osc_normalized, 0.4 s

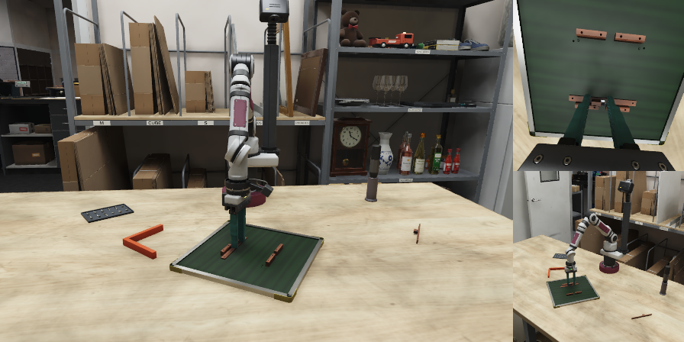R 402 -55 788, 0 0 -100, 86 -51 0, 31. Camera 1264 -126 1212, -96 13 -25, 13 99 2

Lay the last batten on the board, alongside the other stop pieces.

[0.058, 0.214, 0.159, -0.039, -0.053, 0.479, 0.23]
